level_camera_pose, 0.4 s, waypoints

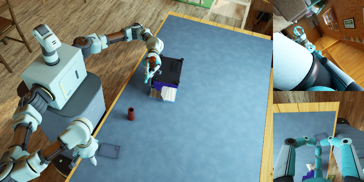R -192 961 388, 0 100 1, -57 0 82, 14, tips 0 -15 132, 13 7 133, -13 7 132. L 66 828 726, -17 0 -98, 98 0 -17, 14, tips 0 -14 144, 12 -12 155, -12 -6 154. Base. Camera 2034, 1 79 61, 100 -1 0
R452740347500600501443500582014t500500500i500500500m500500500 L516707431483500402598500483014t500500500i500500500m500500500 B500500500

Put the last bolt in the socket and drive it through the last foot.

R453740349500600500443500582014t500501500 L517707433483501402598500483035t500467469i497514497m495513499 B502584500
